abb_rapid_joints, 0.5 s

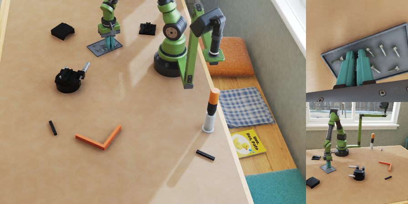R joints 30 23 1 128 -10 34 33, 279 -160 15, 0 0 -100, 94 33 0, 8. Camera 364 1585 1354, -13 -70 -70, -99 14 4
MoveAbsJ [30.1,23.1,0.5,127.8,-9.6,33.5,33.4], vmax, fine, tool0;
g_MoveTo 8.3;

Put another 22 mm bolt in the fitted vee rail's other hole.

MoveAbsJ [33.7,18.3,4.2,121.0,-6.0,52.7,23.8], vmax, fine, tool0;
g_MoveTo 0.3;
